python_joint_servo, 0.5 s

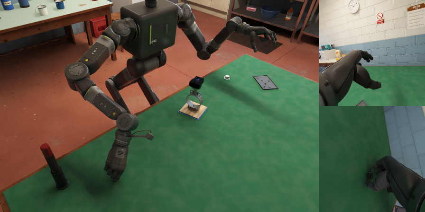R joints 59 69 -70 81 36 -71 58, 479 -598 15, -25 -28 -93, 76 -65 -1, 19, tips 15 23 124, 15 71 125, 6 44 74, -10 41 66, -21 39 59. L joints 20 28 17 127 29 -61 37, 529 339 287, 74 -30 -60, -67 -41 -62, 80, tips 15 1 124, 24 -94 125, 6 -94 125, -10 -40 66, -21 -39 60. Torso joints 246. Base. Camera 1006 -841 835, -57 52 -64, 67 74 0
right.servo_j([1.024, 1.197, -1.217, 1.407, 0.623, -1.240, 1.017])
right.gripper.move(0.019)
right.move_thumb(0.015, 0.023, 0.124)
right.move_index(0.015, 0.071, 0.125)
right.move_middle(0.006, 0.044, 0.074)
right.move_ring(-0.010, 0.041, 0.066)
right.move_little(-0.021, 0.039, 0.059)
left.servo_j([0.350, 0.497, 0.289, 2.223, 0.504, -1.073, 0.641])
left.gripper.move(0.080)
left.move_thumb(0.015, 0.001, 0.124)
left.move_index(0.024, -0.094, 0.125)
left.move_middle(0.006, -0.094, 0.125)
left.move_ring(-0.010, -0.040, 0.066)
left.move_little(-0.021, -0.039, 0.060)
torso.move(0.246)
base.move(0.000, 0.000, 0.000)

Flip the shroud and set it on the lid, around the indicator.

right.servo_j([1.023, 1.196, -1.218, 1.404, 0.624, -1.240, 1.015])
right.gripper.move(0.009)
right.move_thumb(0.015, 0.030, 0.123)
right.move_index(0.016, 0.064, 0.124)
right.move_middle(0.006, 0.044, 0.068)
right.move_ring(-0.010, 0.041, 0.060)
right.move_little(-0.020, 0.039, 0.056)
left.move_little(-0.021, -0.039, 0.059)
